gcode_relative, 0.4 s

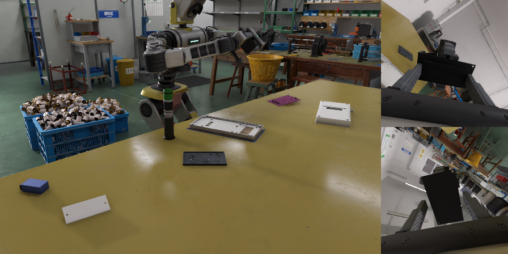R 385 -12 351, 1 100 1, -71 2 -71, 74. L 384 10 350, -1 -100 0, -70 1 71, 88. Base. Camera 955 -1370 490, -50 79 -36, 85 53 0

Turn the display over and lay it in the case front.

T1 G91 G1 X-0.1 Y2.4 Z0.1
T2 G91 G1 X0.0 Y0.0 Z0.0 A0.0 B0.0 C0.0 S78.2
